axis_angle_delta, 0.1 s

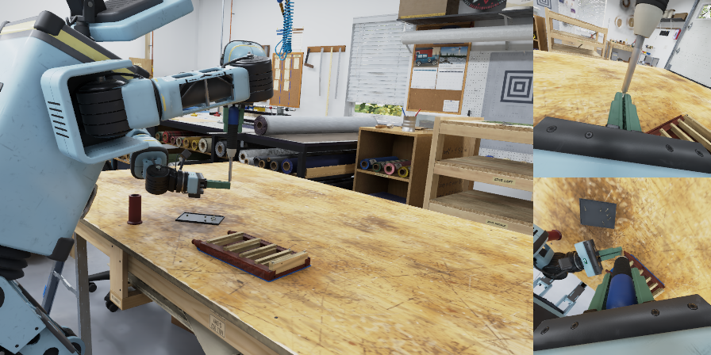R 535 -48 328, -1 0 -100, 87 -49 0, 32. L 526 -42 152, 87 -49 -7, -49 -87 2, 2. Base. Camera -310 -1119 447, 67 72 -19, 74 -67 6

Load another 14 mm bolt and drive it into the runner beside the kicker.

right position: -0.1 0.0 -0.4; gripper: 0.0
left position: 0.0 0.0 0.1; rotation: -0.48 -0.88 0.03 0.2; gripper: 0.3
base: 0.0 0.0 0.0
